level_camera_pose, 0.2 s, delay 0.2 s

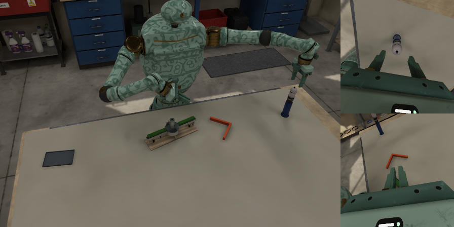R 89 929 1147, 83 56 0, 0 0 -100, 9. L 698 910 1289, 0 100 0, 26 0 -96, 62. Base. Camera 1159, 0 66 75, 100 0 0
R522732537583556500500500400009 L675727572500600500526500404062 B500500500

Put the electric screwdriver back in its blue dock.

done
